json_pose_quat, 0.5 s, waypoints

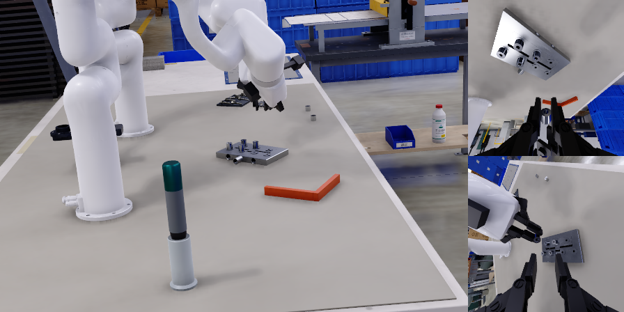R 448 -111 178, 0 81 -58, 54 -49 -68, 28. L 443 0 148, 0 -50 -87, 100 0 0, 15. Camera 347 -1870 588, 1 95 -30, 100 -3 -7
{"right": {"position": [0.448, -0.111, 0.178], "rotation": [0.438, -0.854, -0.250, -0.128], "gripper": 0.028}, "left": {"position": [0.443, 0.000, 0.148], "rotation": [0.182, 0.685, 0.682, -0.182], "gripper": 0.015}}

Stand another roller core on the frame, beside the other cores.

{"right": {"position": [0.443, -0.056, 0.160], "rotation": [0.461, -0.803, -0.328, -0.190]}, "left": {"position": [0.443, 0.001, 0.148], "rotation": [0.183, 0.685, 0.682, -0.182], "gripper": 0.000}}
